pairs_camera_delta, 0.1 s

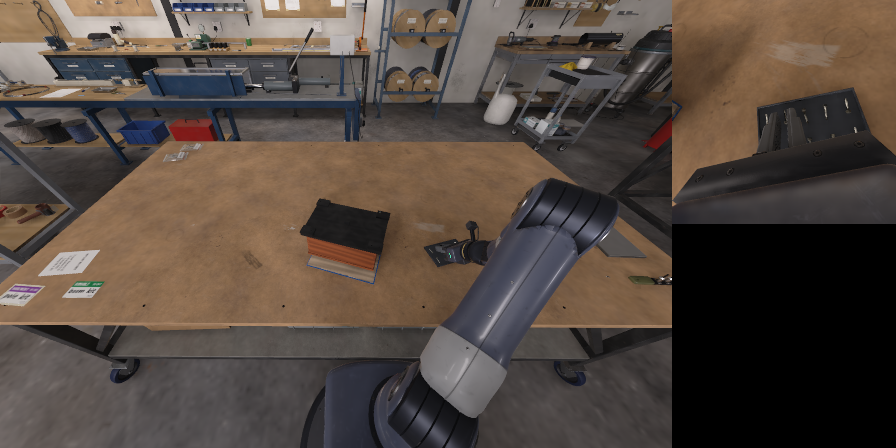R 400 91 852, -26 2 97, 93 -26 26, 12. Base. Head 0 45. Camera 698, 0 -70 -71

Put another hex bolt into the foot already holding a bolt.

position x=+0 y=+2 z=+1
